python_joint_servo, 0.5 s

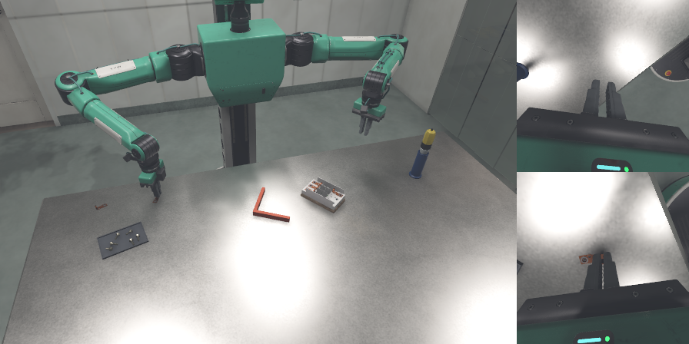R joints 84 80 -104 120 -101 73 -22, 435 -417 23, 0 0 -100, -90 43 0, 4. L joints 84 81 -82 125 90 -92 -11, 434 400 153, 0 0 -100, -81 -58 0, 11. Torso joints 556. Base. Camera 1457 -287 943, -74 19 -65, 25 97 -1
right.servo_j([1.461, 1.396, -1.812, 2.102, -1.769, 1.275, -0.393])
right.gripper.move(0.004)
left.servo_j([1.466, 1.415, -1.437, 2.181, 1.575, -1.605, -0.188])
left.gripper.move(0.011)
torso.move(0.556)
base.move(0.000, 0.000, 0.000)

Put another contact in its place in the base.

right.servo_j([1.519, 1.207, -1.791, 2.122, -1.728, 1.345, -0.340])
left.servo_j([1.470, 1.415, -1.435, 2.181, 1.579, -1.610, -0.187])
torso.move(0.554)
